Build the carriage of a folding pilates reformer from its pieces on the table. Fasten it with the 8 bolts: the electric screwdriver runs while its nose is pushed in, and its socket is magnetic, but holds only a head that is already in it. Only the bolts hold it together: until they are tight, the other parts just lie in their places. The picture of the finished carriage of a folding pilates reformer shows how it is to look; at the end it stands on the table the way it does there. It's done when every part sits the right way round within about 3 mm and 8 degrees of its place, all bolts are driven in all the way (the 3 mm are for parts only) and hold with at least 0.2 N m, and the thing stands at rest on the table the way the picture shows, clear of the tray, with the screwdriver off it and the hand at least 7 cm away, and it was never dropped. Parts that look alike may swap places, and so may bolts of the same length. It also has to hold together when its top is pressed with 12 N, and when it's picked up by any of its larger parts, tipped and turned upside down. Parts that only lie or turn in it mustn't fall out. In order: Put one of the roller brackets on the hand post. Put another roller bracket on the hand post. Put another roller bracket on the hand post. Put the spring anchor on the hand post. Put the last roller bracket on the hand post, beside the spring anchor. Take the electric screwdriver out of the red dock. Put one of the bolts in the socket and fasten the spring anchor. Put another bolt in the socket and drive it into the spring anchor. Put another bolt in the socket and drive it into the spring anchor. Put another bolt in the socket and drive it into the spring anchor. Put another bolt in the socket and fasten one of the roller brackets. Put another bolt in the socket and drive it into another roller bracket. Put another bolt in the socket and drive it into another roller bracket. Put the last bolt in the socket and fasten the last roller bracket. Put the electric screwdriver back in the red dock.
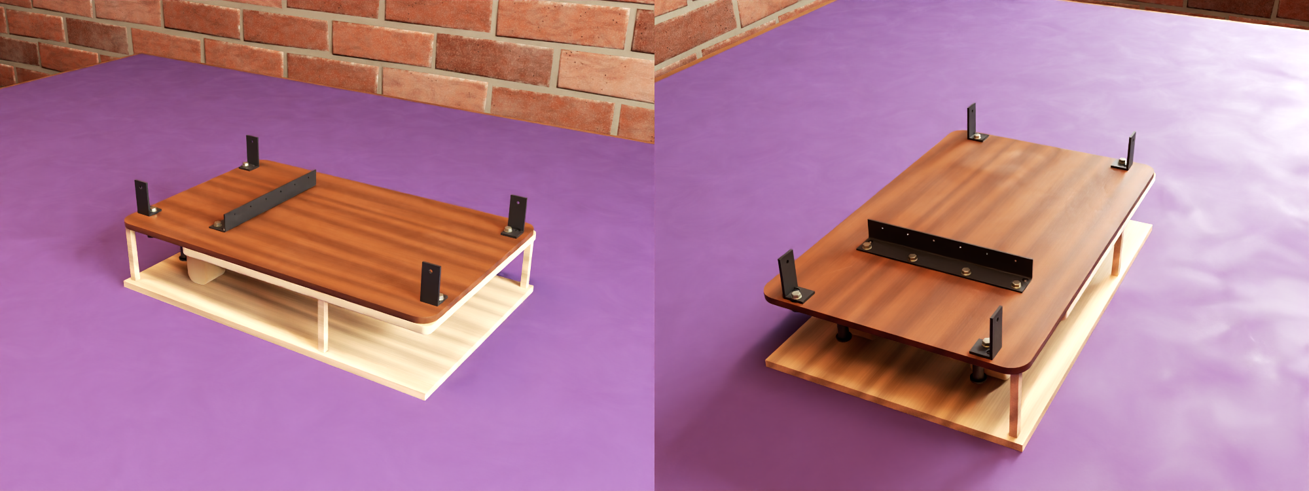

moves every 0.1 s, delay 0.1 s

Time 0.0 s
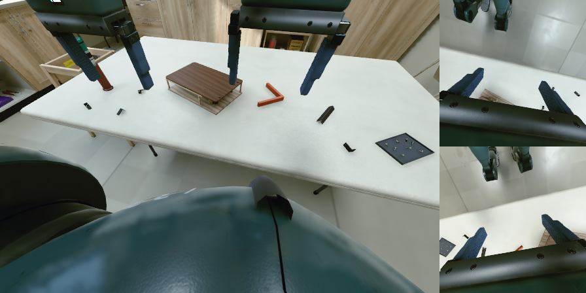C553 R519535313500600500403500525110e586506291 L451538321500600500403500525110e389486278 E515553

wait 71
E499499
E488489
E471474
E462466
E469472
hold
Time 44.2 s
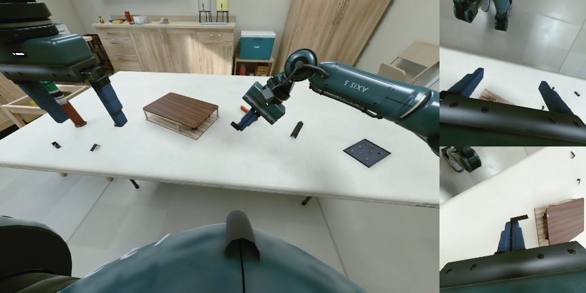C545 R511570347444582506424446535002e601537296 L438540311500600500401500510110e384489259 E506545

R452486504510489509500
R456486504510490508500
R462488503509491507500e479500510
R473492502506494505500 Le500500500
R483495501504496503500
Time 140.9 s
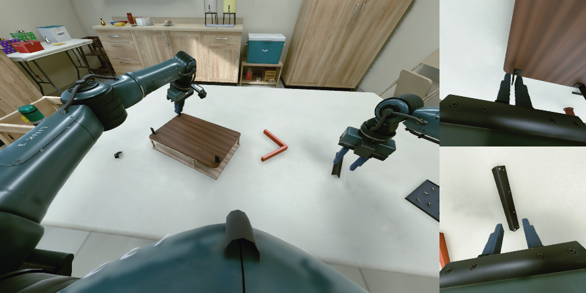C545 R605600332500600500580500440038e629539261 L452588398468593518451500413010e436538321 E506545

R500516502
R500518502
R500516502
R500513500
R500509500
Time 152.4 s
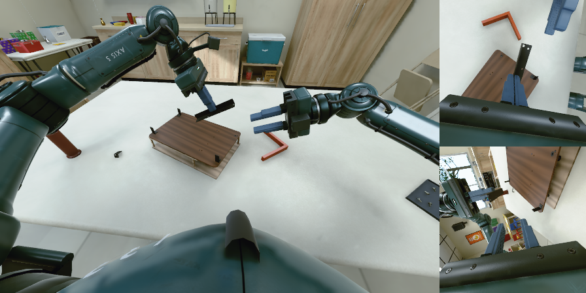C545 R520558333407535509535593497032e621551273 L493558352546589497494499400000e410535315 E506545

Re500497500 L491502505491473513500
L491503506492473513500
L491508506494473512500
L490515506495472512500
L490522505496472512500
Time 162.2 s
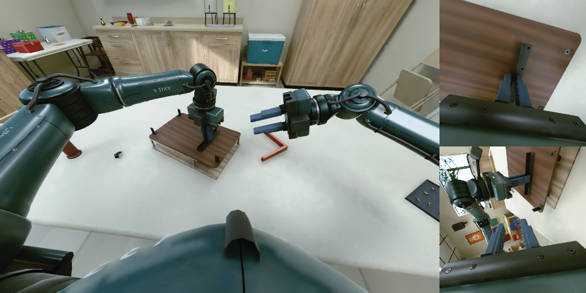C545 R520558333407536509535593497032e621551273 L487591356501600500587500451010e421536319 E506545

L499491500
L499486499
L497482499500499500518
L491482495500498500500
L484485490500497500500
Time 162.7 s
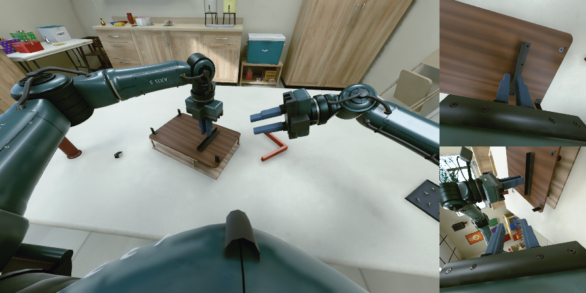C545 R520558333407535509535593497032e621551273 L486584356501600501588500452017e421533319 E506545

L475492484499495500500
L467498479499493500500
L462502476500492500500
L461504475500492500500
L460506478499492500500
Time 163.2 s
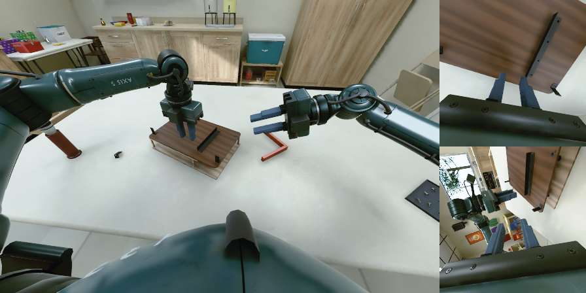C545 R520558333407535509535594497032e621551273 L470582345501600501593500462028e405532312 E506545

L458506482499491501500
L456506485499491501500
L456507488499491500500
L455507493500491500500
L455506497500491500500
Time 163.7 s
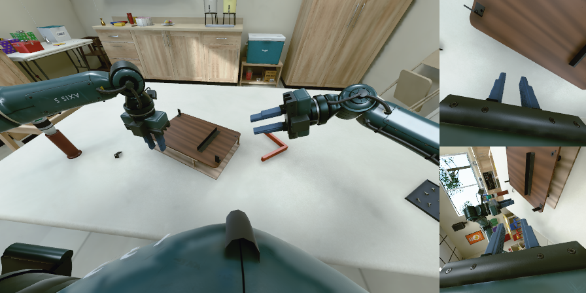C545 R520558333407535509535594497032e621551273 L446585336501600500598499479028e385535296 E506545

L455505502500491500500
L455506507500491501500e485499476
L455506511499491501500
L456505514499491500500
L455506517500491500500
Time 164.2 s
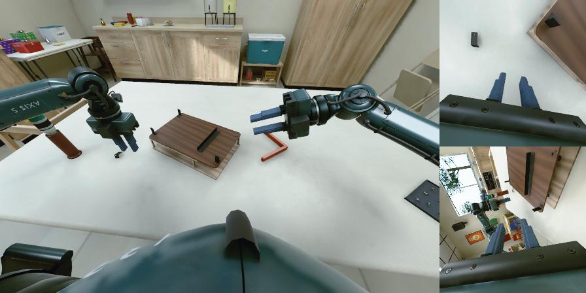C545 R520559333407535509535594497032e621551273 L421588340501600500600499496028e374536282 E506545

L456507518501492501500
L461509517500493501500
L469511515500494500500
L480513511500496500500
L488514507501498501500
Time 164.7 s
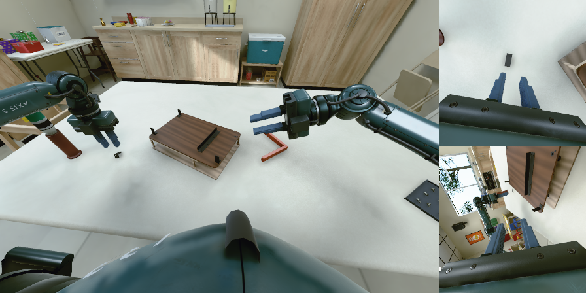C545 R520559333407536509535593497032e621551273 L400593348501600500600499510028e373538278 E506545

L495511503501499501500
L499508501
hold
hold
hold
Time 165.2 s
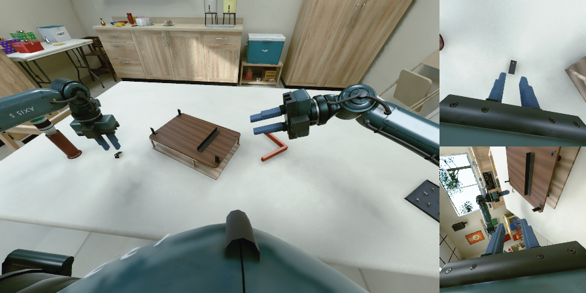C545 R520559333407536509535593497032e621551273 L398598350500600501599500511028e373539279 E506545

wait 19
L500501500
L500503499
L499506499
L498510498
L498514498
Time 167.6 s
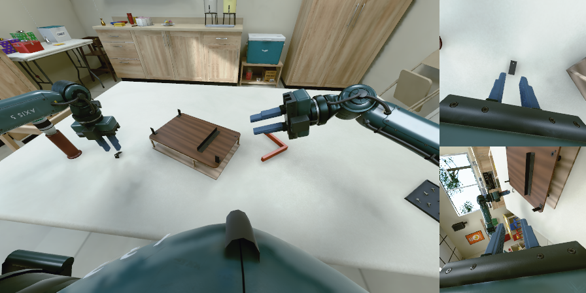C545 R520559333407535509535593497032e621551273 L398600349500600501599500511028e373539279 E506545

L499515498500499500500
L500514499
L500512500
L500508500
L500504500
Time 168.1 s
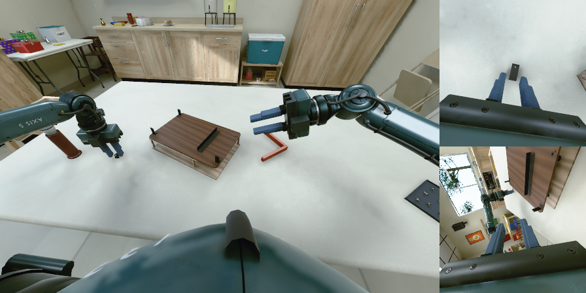C545 R520559333407536509535593497032e621551273 L398607349500600500599500512028e373541278 E506545

L500502500
hold
L500500500500500500495
hold
L500500500500500500495
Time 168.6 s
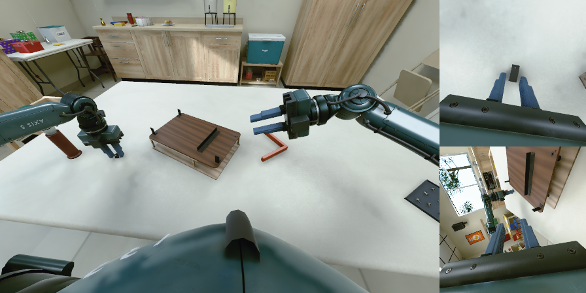C545 R520559333407536509535593497032e621551273 L398608349500600501599500512023e373541278 E506545

L500500500500500500495
hold
L500500500500500500495
hold
L500500500500500500496
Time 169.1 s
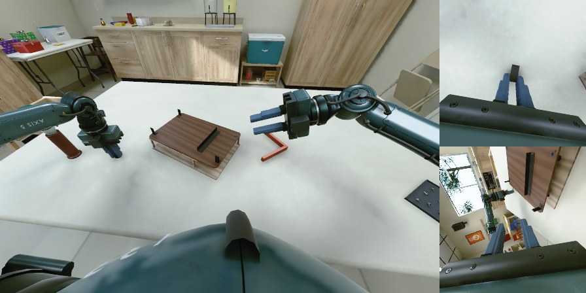C545 R520559333407536509535593497032e621551273 L398608349500600501599500512014e373541278 E506545

hold
L500500500500500500496
R500500500501500500495 L500498500500500500504
R500500501505498499500 L500494500
R500500501510496498495 L500488500
R500499501516494497500 L501480500500501499500
R500499502522491496495 L505472500500502498500
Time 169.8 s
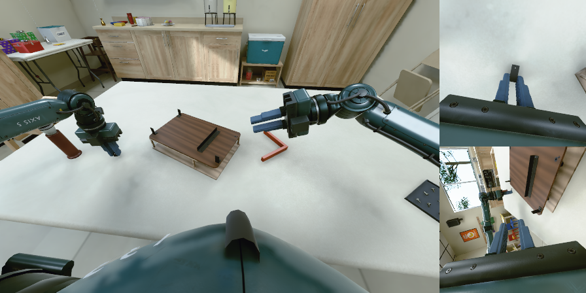C545 R520559334407536510537592509022e621552273 L398604349500600501599500512014e373541278 E506545

R500499503526489496500 L510465499499504496500
R500499503528488496497 L516461499499507494500e501489501
R500498502528488495500 L522457498500509491500
R500498502528488495500 L526455498500511489500
R500499504528488495500 L527457497500512488500
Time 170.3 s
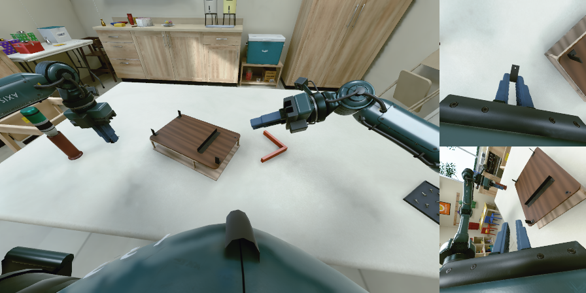C545 R520559335409540509537571560014e619555275 L406584348512599500599488500014e373538278 E506545

R501499504528488495500 L530460497501513487500
R500499503528487495500 L534464498502515487500
R500499503528487495500 L538472498503516486500
R500499504528487495500 L542481498505517484500
R500499503528486495500 L545489497507519483500e504500506
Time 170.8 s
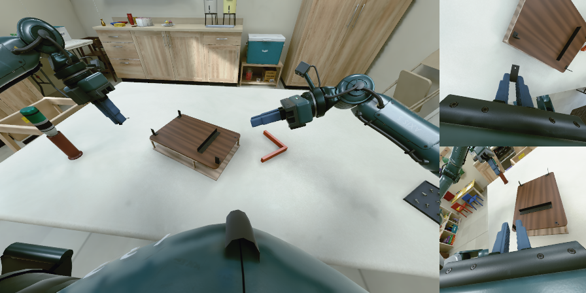C545 R520558337410543509522525594014e617557277 L425565347536593497589465471014e375535282 E506545

R500498503527486495500 L548494497508520482500
R501498503527486495500 L550497497510520482500
R500498502527486495500 L550498497511519483500
R500499502527486496500 L550499497512518485500
R500499503527485496500 L550499496514518486500
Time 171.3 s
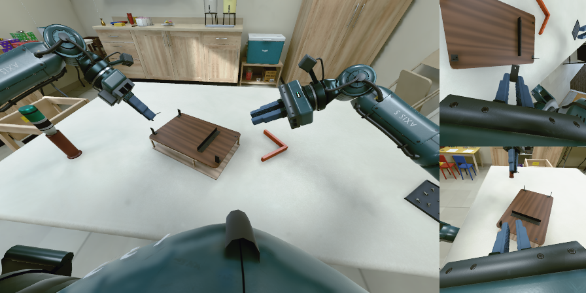C545 R521556338412547509495473596014e614558280 L452561345562578494557450435014e377536287 E506545

R500499504527485495500 L549498496514517486500
R500499503527485495500e497499505 L548497497515516487500e511506514
R500498502527485495500 L548499498516515488500
R501498502527485495500 L548500498517515489500
R500498503526484495500 L547503498517514490500
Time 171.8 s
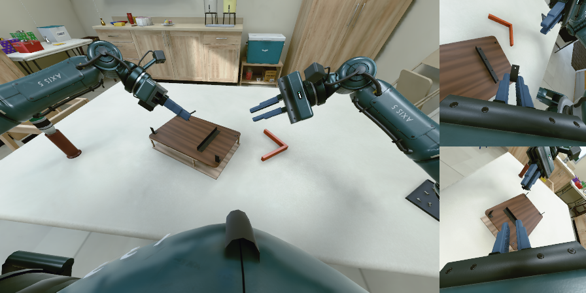C545 R521555340414550509467431565014e612559282 L479559343577563493521463409014e384540295 E506545

R500499503526484495500 L546508498518513492500
R499499503525485496500 L544511498517513493500
R497501503523486496500 L540510498516511494500
R494503503518488497500 L533508499513509495500
R490506502512492498500 L522505499509506497500
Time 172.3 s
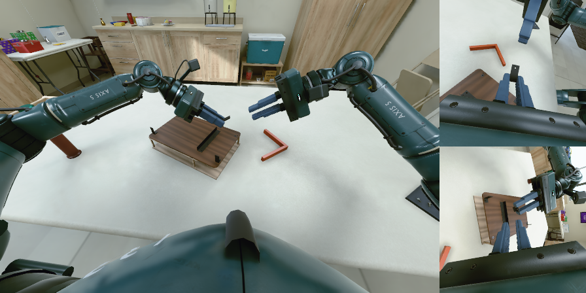C545 R520555341416553509449416516014e609560285 L503564342583555492495493400014e395547305 E506545

R489507501507496498500 L512502500505503498500
R491505501503499499500
R494503501 L501500500
hold
hold
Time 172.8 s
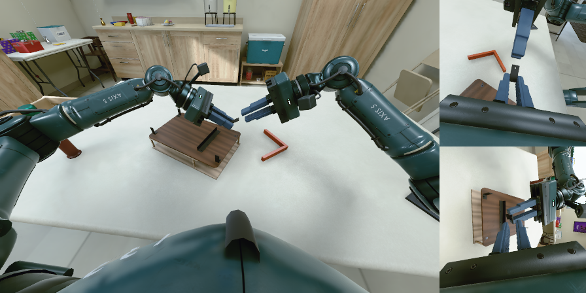C545 R515557342416554509447416505014e606561287 L508565342584553492490500400014e399549307 E506545

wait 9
R499501500
R497502501500499500500
R495503502
R494504502
R493505501
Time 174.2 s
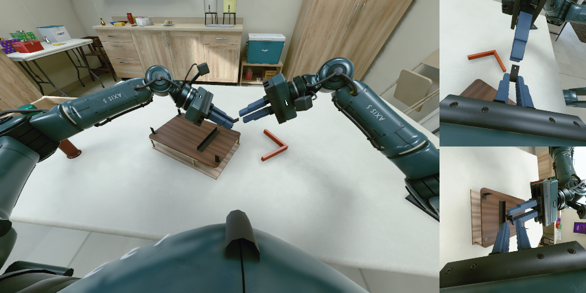C545 R514558343416554508447416505014e605562288 L508565342584553492490500400014e399549307 E506545

R492506501499499500500
R493505501
R494504501500500500500
R496502501
R498501500
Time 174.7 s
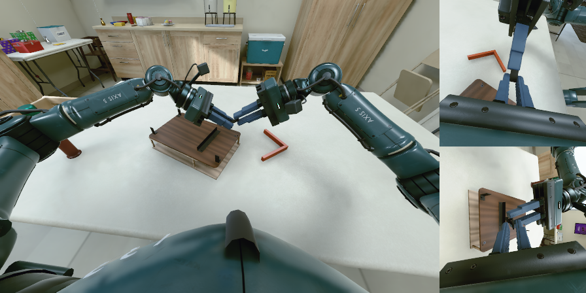C545 R510561343416554507447416505014e603563289 L508565342584553492490500400014e399549307 E506545

hold
hold
R500500500500500500496
hold
R500500500500500500496
R500500500500500500497
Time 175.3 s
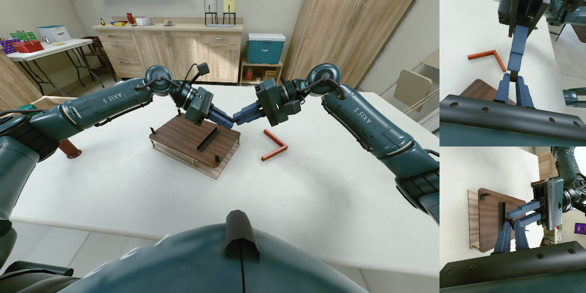C545 R510561343416554507447416505007e603563289 L508565342584553492490500400014e399549307 E506545

R500500500500500500497
hold
hold
hold
R500500500500500500497
hold
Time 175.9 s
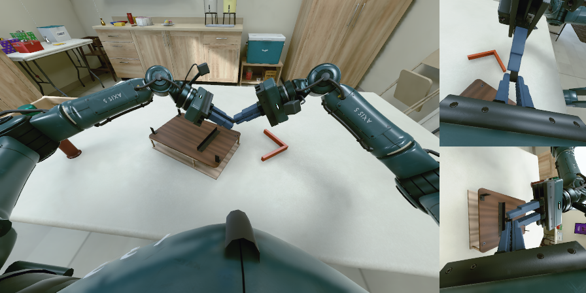C545 R510561343416554507447416505001e603563289 L508565342584553492490500400014e399549308 E506545

hold
R500500500500500500504
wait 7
L500500500500500500514
L500500500500500500508
hold
R501499501 L498499500
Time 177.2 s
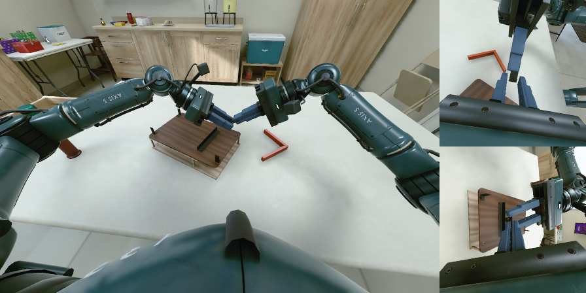C545 R510561343416554507447416505001e603563289 L508565342584553492490500400022e399549307 E506545

R503498501499501499500 L495496500
R505495502495504497500 L491493501
R506493503490507495500 L485490501e491493494
R505493505485511492500 L481489502
R503493507481515490500 L480488502
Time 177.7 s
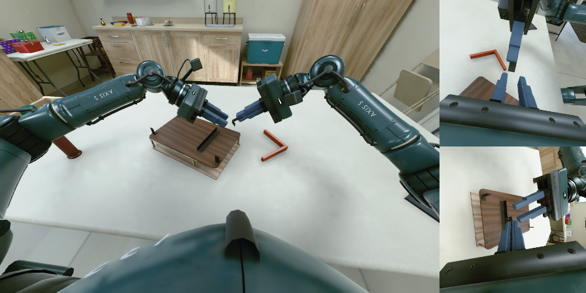C545 R512560344420559508443420519001e603560290 L502562343584553492490500400022e396548306 E506545

R502495509479517489500 L483490502
R502496509479519488500 L490493501
R502498509480521488500 L495497500
R502501510481522488500
R502502510482523488500
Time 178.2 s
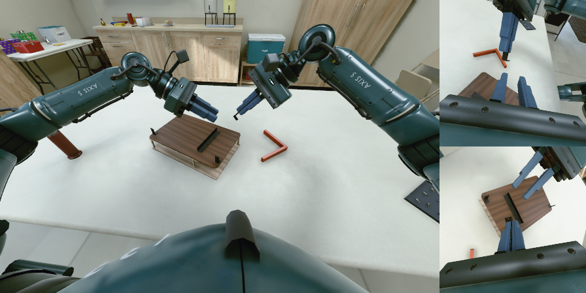C545 R513558349437578506444450566001e598547298 L496558343584553492490500400022e392547303 E506545

R502501509483523487500
R502501509485524487500
R502501509486525487500
R502502509488526488500
R502502509489527487500
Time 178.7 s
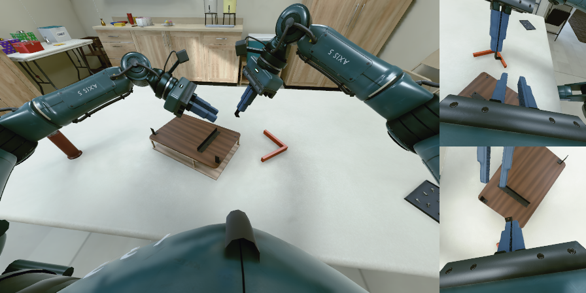C545 R514559354461592504474485596001e588536303 L496558343584553492490500400022e392547303 E506545

R502506509490527487500
R501511509492527487500
R502519510494527487500
R502527510495527487500
R502533508496524488500
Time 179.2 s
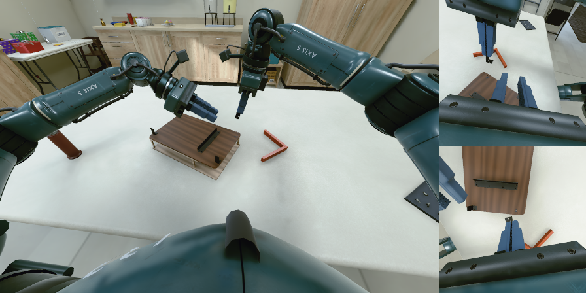C545 R515566360487599502525501597001e576530307 L496558343584553492490500400022e392547303 E506545

R501536506498519491500
R501532503499512494500
R501527501499506497500
R501519501500503499500
R500512500
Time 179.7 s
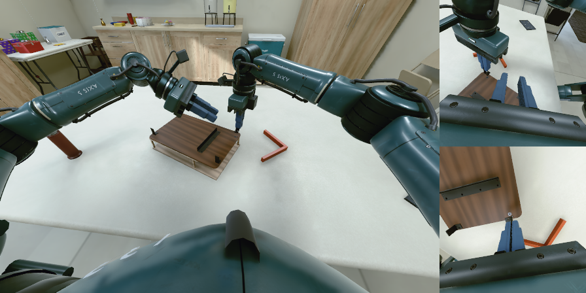C545 R516583362500600500549500587001e569535309 L496558343584553492490500400022e392547303 E506545

R500505500
hold
hold
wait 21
R500501500
R500502500
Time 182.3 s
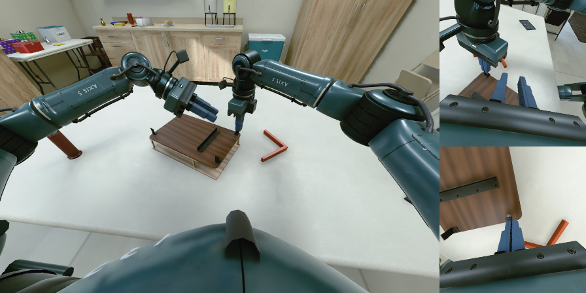C545 R516585362500600500549500587001e570537309 L496558343584553492490500400022e392547303 E506545

R501504500
R501505500500500499500
R500504500
R500504500
R500504500
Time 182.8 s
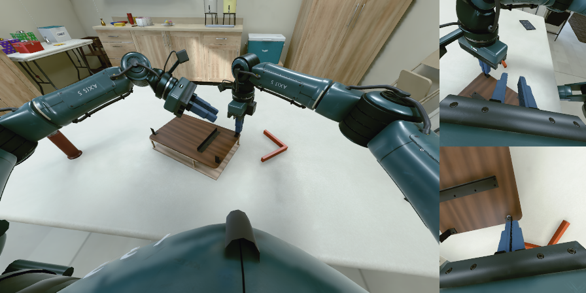C545 R516587362500600500549500587001e569537309 L496558343584553492490500400022e392547303 E506545

R500503500
R499502500
R499502500
R500502501
hold
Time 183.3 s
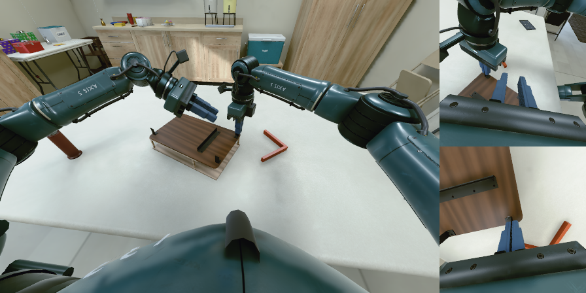C545 R516588362500600500549499587001e569538309 L496558343584553492490500400022e392547303 E506545

R500502500
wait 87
R500501500500500500514
R500501500500500500509
hold
R500500500
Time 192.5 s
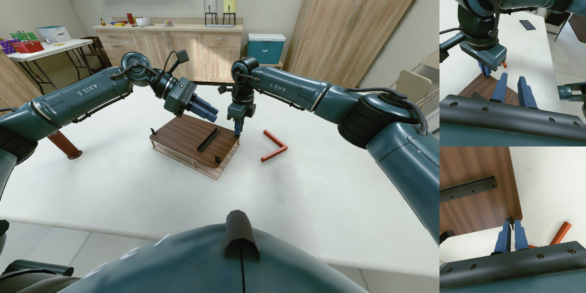C545 R516589362500600500549499587010e569538309 L496558343584553492490500400022e392547303 E506545

L500499500500500500540
R500497500 L497498501500500502500
R500493500 L492495501500500504500
R501486500 L483491501501500508500
R502481499500501500503 L474487502502500512500
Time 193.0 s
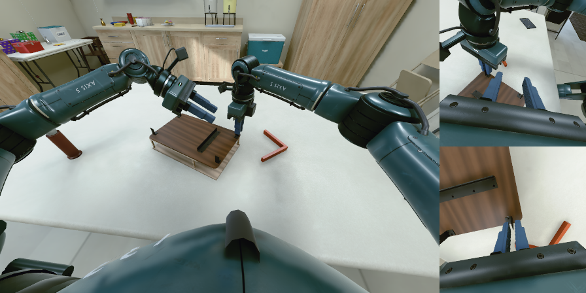C545 R516587362500600500549499587010e569538309 L494557343583556492490500400045e392545303 E506545

R509481496500505500500 L465483502502500516500
R517484493500509500496 L458481502502500518500
R527491490499515500500 L453483502502500519500
R536498487499520500500 L450486503502500520500
R541503484500523500500 L450490504501500520500e496480494
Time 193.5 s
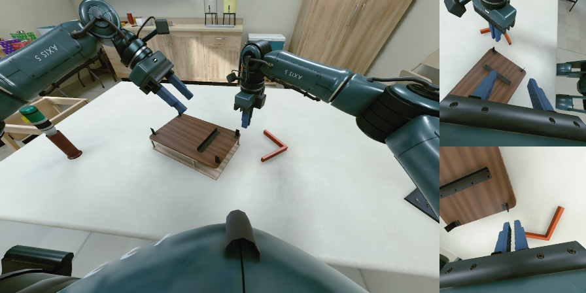C545 R524579359500600500561500579009e577534307 L474548344563578494490501400062e389534300 E506545

R542505483500524500500 L450494504501500520500
R542505483500525500500 L449498503502501519500
R541505483500525500503 L449501504502501518500
R541506482499525500503 L449501504502500517500
R542507482499524500503 L448499505502500517500e493488488
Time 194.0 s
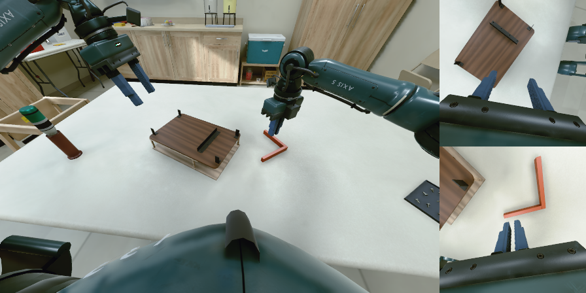C545 R547581350500600501590499543009e599536297 L446546346532595497490500401062e386527296 E506545

R543507483500524500497 L449500504501500516500e492482485
R544506483500525500500 L450501503501500515500e492483483
R543505483499525500500e527500470 L450502503502500514500e492487484
R542506482499525500500 L449501505502500513500e492491486
R542505483500524500500 L450500505501500512500
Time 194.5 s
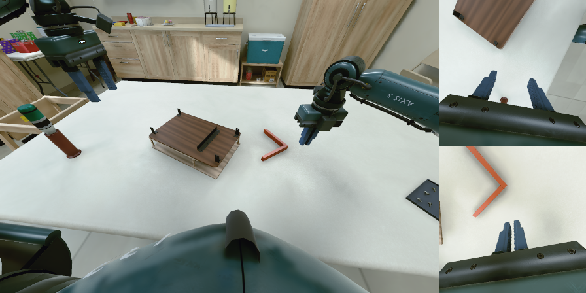C545 R571583340500600500600500497007e616538282 L418544348503600500490500400062e382518288 E506545

R543507482500524500500 L451500504501500511500e494494489
R543506482500525500500 L451501503501500511500
R543505482499525500500 L450500503501500510500
R543505482499524500500 L450501503501500509500
R544506482500524499500 L450502503501501508500
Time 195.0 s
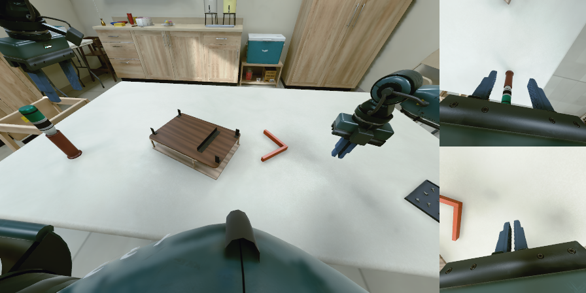C545 R594587331499600500587501451007e628539263 L391545350483599502490500400062e378518283 E506545

R544506483500525499500 L451502502501501508500
R543506483500525500500 L452503503501500507500
R543506483500525500500 L454505504501500506500e498500496
R543506483500524500500 L455506504501500505500
R543506483500524500500 L463506503501500504500
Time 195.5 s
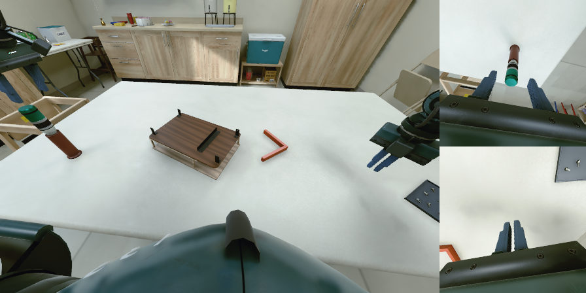C545 R619590321500600500555501416007e633539247 L364547352470595503490500401062e376519279 E506545

R544506483500525500500 L472509502
R544506483499525499500 L483509502500500502500
R544506482499525499500 L492507501
R543506482500524500500 L498504501
R542506482500524500500
